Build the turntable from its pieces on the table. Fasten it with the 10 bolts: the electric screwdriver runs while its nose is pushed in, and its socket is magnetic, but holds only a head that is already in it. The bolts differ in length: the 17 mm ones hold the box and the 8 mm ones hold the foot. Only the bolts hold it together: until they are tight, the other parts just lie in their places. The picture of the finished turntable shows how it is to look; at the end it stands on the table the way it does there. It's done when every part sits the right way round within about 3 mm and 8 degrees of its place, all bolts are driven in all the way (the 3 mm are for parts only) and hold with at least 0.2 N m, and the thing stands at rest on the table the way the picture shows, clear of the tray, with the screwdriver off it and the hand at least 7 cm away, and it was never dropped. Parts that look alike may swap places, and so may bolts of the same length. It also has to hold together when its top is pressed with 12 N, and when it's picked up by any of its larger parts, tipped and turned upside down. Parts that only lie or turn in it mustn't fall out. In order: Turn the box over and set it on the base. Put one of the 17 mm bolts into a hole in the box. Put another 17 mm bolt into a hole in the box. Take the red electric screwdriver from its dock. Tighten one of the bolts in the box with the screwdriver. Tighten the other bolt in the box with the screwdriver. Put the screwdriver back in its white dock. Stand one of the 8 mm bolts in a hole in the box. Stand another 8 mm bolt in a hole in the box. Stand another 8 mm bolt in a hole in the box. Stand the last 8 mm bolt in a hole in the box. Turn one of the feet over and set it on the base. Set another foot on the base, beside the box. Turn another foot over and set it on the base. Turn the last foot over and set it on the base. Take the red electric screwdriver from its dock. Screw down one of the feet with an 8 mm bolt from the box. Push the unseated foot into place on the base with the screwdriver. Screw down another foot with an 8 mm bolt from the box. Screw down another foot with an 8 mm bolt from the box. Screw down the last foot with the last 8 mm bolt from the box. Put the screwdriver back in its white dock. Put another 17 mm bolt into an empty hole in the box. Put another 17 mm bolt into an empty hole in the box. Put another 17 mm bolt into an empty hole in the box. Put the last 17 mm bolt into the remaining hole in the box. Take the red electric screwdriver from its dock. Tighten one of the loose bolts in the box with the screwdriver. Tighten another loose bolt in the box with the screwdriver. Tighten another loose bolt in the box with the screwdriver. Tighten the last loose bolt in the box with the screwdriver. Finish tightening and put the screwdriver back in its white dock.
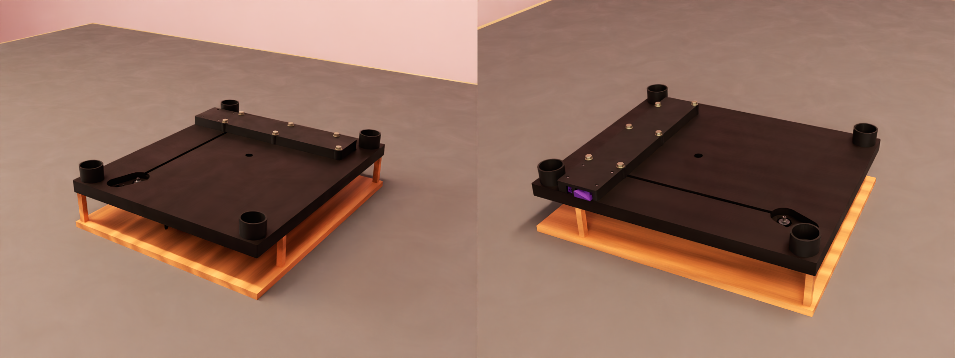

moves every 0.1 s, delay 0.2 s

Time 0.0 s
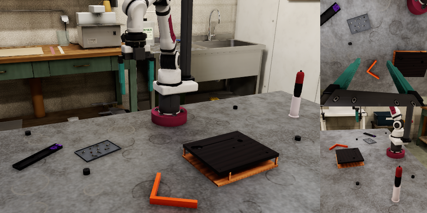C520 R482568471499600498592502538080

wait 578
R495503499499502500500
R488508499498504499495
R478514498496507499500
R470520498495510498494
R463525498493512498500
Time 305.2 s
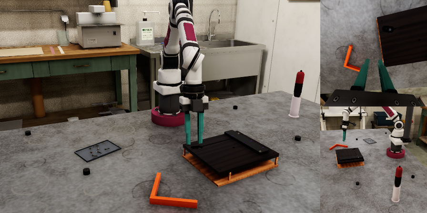C520 R524605452501599485599501515026

R449511511502513501500
R450511513502513501500
R451512516503514501500
R453512518503514501500
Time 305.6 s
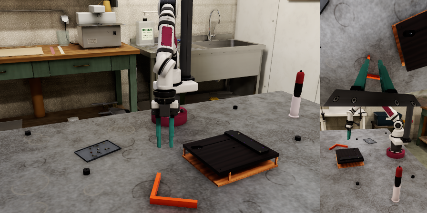C520 R501610456499599488600501495026

R453511521502514501500
R454511524502514501500
R456511526503514501500
R457511528503514500500
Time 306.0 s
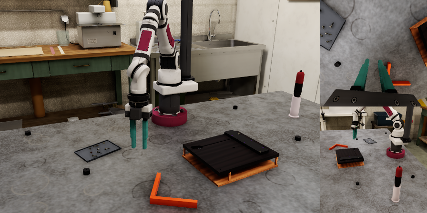C520 R480615465497600491596501474026

R458511530502515500500
R460511532502515500500
R462512534503515500500
R464512535503514500500
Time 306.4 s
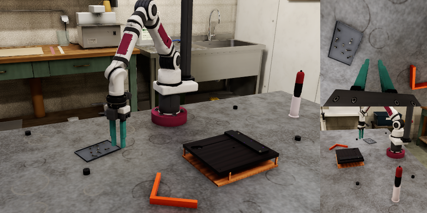C520 R461620477497600495588501453026

R467512535503514500500
R474510531502512500500
R482507523502509500500
R490504514502505500500
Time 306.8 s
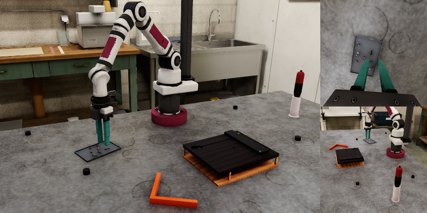C520 R445625493498600499576501435026

R496502506501502501500
hold
R500500500
hold
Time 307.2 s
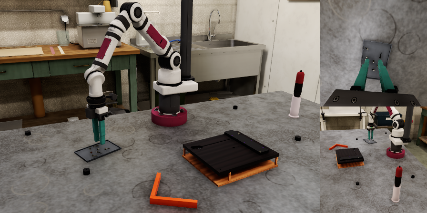C520 R441626498498600500572502430026

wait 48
R500500500500500500484
R499502499
R499504499
R499506499
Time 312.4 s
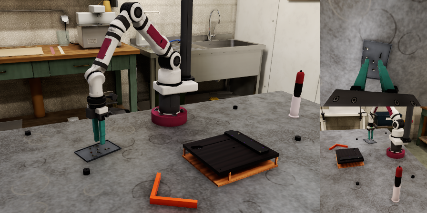C520 R441626498497600500572502431026

R498508498500501500500
R499509498
R500509499
R500508500
